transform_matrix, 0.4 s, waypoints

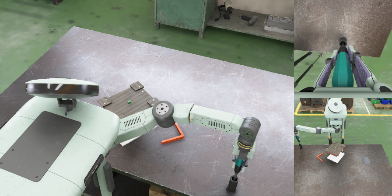R 426 -631 207, 0 0 -100, 9 -100 0, 27. Base. Camera -530 -610 1448, 67 29 -69, 39 -92 -1
matrix: 0.996 0.090 -0.002 0.426 0.090 -0.996 0.003 -0.631 -0.002 -0.003 -1.000 0.207; gripper: 0.027
base: 0.000 0.000 0.000

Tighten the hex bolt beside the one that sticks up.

matrix: 0.959 0.285 -0.003 0.442 0.285 -0.959 0.003 -0.599 -0.002 -0.004 -1.000 0.251; gripper: 0.000
